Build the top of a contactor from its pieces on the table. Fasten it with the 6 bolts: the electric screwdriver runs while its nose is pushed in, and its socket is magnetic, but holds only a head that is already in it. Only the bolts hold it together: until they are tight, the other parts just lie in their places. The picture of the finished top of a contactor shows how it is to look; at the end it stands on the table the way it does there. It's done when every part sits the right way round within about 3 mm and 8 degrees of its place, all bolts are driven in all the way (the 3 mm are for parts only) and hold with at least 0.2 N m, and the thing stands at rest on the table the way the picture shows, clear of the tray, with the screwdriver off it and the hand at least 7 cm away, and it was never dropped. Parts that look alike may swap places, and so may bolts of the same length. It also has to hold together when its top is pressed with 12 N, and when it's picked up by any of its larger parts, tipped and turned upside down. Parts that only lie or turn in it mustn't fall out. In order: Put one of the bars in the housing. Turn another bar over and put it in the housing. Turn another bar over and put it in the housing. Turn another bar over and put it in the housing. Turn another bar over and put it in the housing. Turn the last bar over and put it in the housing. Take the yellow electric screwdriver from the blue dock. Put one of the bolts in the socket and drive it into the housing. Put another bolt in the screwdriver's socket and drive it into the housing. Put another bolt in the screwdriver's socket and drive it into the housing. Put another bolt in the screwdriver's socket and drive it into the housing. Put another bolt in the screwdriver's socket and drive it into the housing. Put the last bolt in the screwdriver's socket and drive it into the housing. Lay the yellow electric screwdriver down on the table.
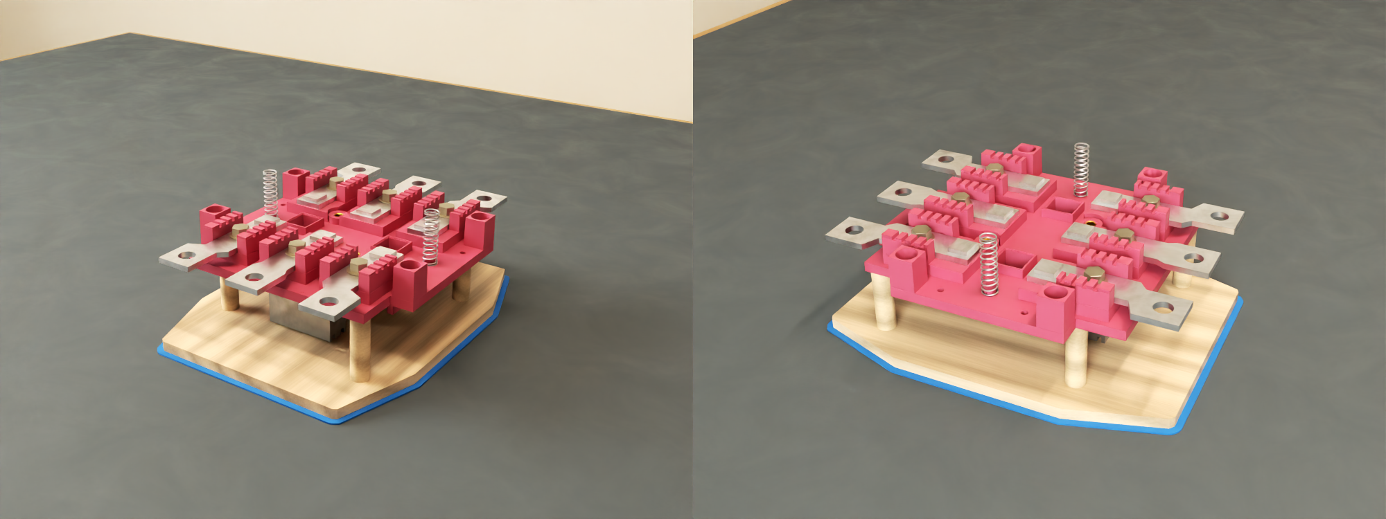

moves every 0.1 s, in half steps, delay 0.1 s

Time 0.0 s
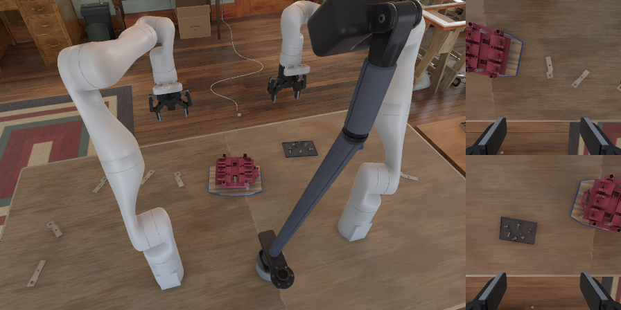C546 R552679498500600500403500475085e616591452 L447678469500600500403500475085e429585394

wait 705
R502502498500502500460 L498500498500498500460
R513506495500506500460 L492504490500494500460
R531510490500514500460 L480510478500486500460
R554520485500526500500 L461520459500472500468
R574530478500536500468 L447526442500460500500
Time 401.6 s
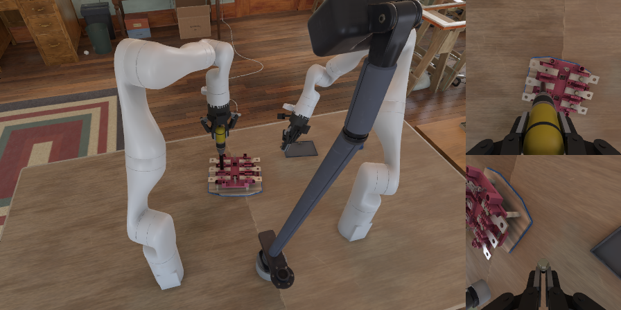C546 R556729481460583461558556559005e623606471 L490690459500600500597500525035e458582392

R483480474519464537500 L525432497
R481480474519464537500 L554416495
R483480474521464537500e569528504 L575428493
R483482472524464540500 L590440490
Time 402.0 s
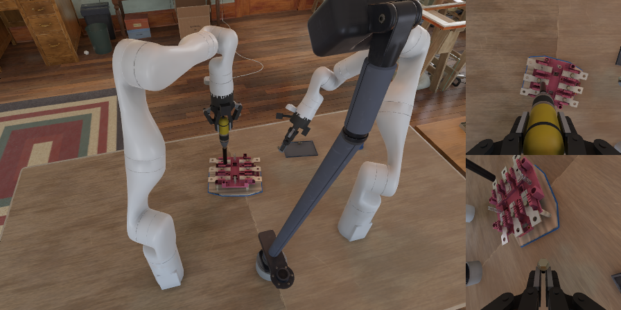C546 R552725475450577460524557579005e634608470 L495679459501600501597499525035e459582389

R483482472526466540500 L590438490
R481480472526466540500 L588440490
R480476469528466541500 L588440490
R480476467532466543500 L588440490
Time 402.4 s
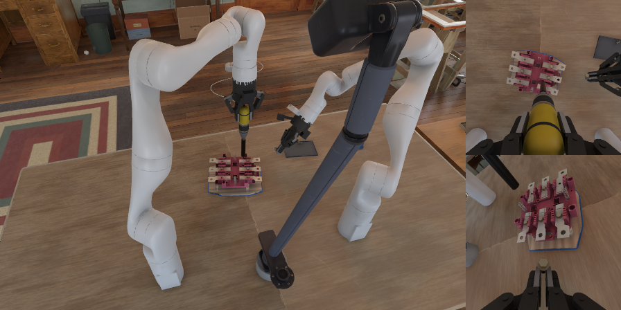C546 R548721470440569459488542590005e648616471 L514666457500600500597500525035e466584393

R478476467534468544500 L586442491
R474478466531470539500 L573464495
R468482465528476534500 L556490495
R469490471518486522500 L533512497
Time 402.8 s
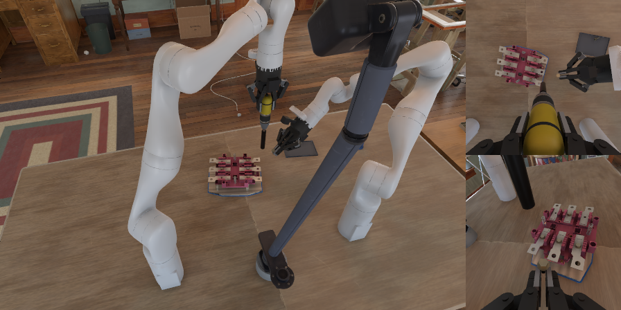C546 R543716463430559459458512590005e661627472 L531655455500600501597500525035e477589398

R471496480508494510500 L513520499
R482500490 L502516500
hold
L500496500
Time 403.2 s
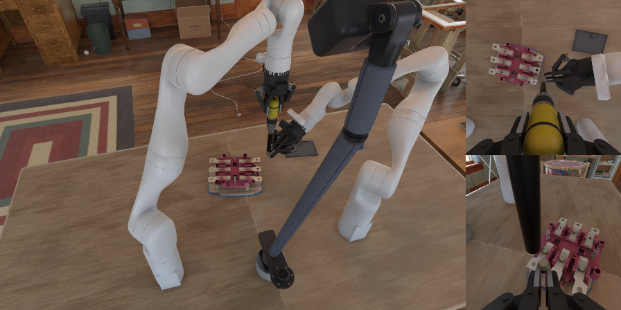C546 R537714458428555459450500587005e662631474 L535659454500600500597500525035e479590399

hold
hold
hold
hold
hold
hold
hold
hold
L500498500
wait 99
R500498500
R500496498
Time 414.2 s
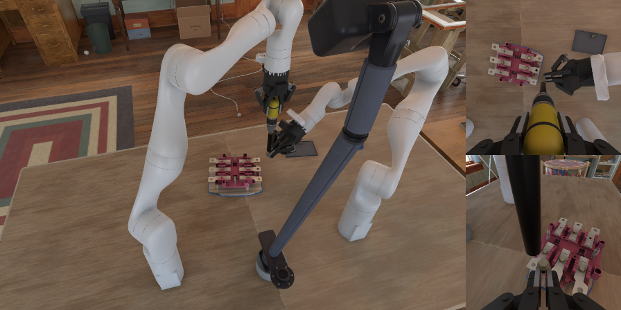C546 R537715458428555459451500587005e662631474 L535659454500600500597500525035e479590399

R501494494
R502494492
R502492492
R502492492
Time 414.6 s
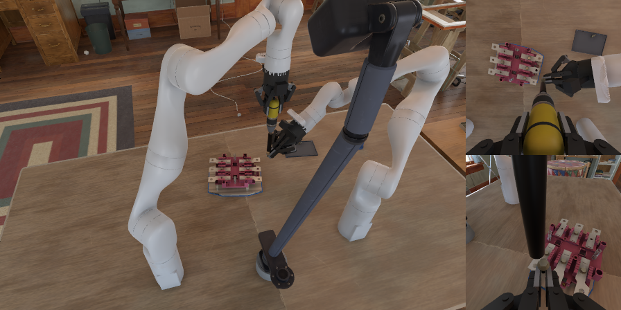C546 R537714457428555459451500587005e662630474 L535659454500600500597500525035e479590399

R502492492
R499492494
R498490498
R500488498
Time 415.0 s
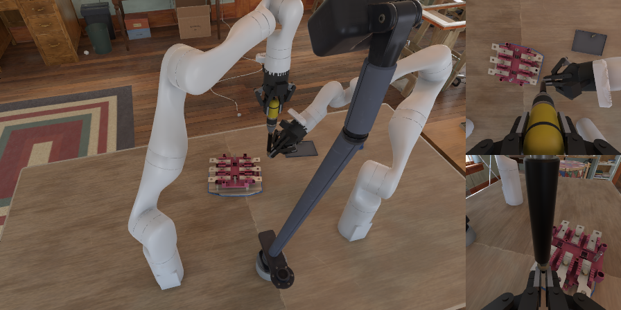C546 R538712456428555459451500587005e663629472 L535659454500600500597500525035e479590399

R502488500
R500490500
R500494500
R500496500
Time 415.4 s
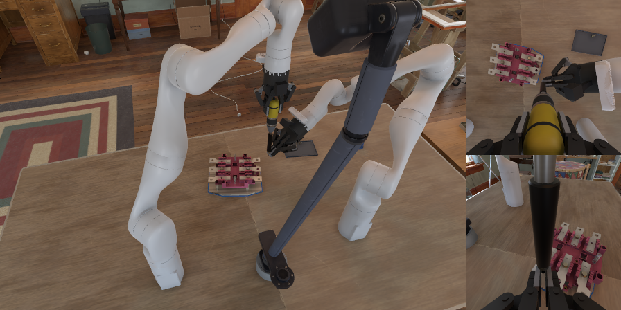C546 R538710456428556459451500587005e663627471 L535659454500600500597500525035e479590399

R502494500
R500492500
R500492500
R498492500
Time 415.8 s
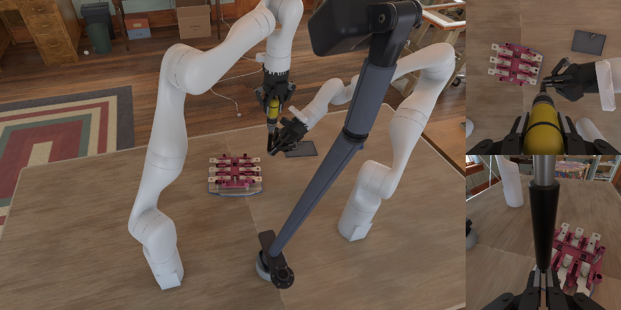C546 R538709456428556459451500587005e663627470 L535658454501600501597499525035e479590399

R500492502
R500492502
R500492500
R500492500 L500506500500500500500
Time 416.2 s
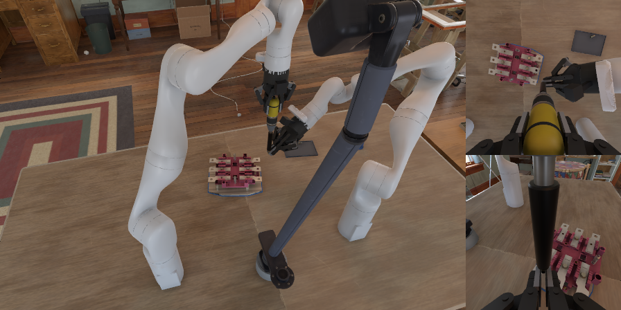C546 R538708456428556459451500587005e663626470 L535658454500600501597499525035e479590399

R500492500
hold
R500496500
R500502500
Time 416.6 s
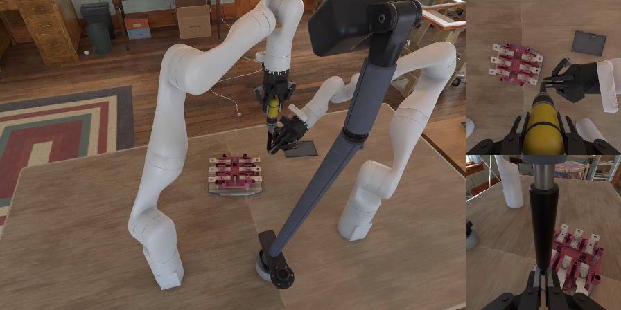C546 R538707456428556459451500587005e663625470 L535657454500600501597500525035e479590399

R500504500
hold
hold
hold
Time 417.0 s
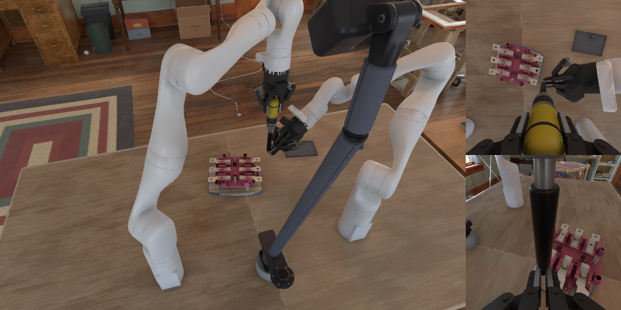C546 R538708456428556459451500587005e663626470 L535658454500600501597500525035e479590399

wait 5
R502500500
R500508500
R500516502
R499522506
R498524510
